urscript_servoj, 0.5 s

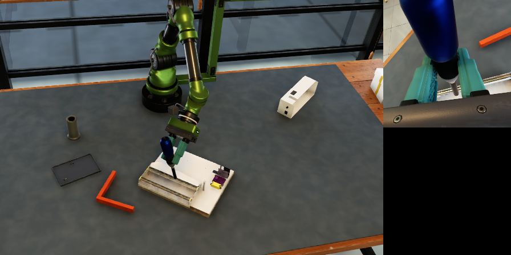R joints -14 19 -10 112 -91 38 -70, 514 -72 193, 63 -52 -58, -69 -71 -12, 30. Camera 1477 -307 1243, -70 21 -68, 23 97 7
servoj([-0.2525, 0.3332, -0.1715, 1.9520, -1.5804, 0.6696, -1.2185])
rq_move(175)

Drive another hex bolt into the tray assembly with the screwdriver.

servoj([-0.4318, 0.5137, -0.1881, 1.8775, -1.8567, 0.8975, -1.0828])
rq_move(202)
